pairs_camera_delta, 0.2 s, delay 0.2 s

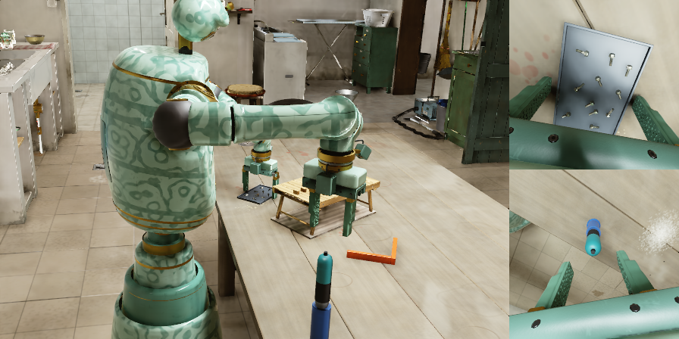R 147 107 1074, -3 94 34, 83 21 -51, 60. L 19 77 1958, -3 94 34, 84 21 -51, 110. Base. Camera 1507, 2 -94 -34

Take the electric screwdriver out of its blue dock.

R: position x=+0 y=+0 z=+0 | L: position x=+0 y=-12 z=-3 rotation rx=+0.0 ry=+0.1 rz=+0.0 | base forward=+0 left=+0 turn_left=+0.0
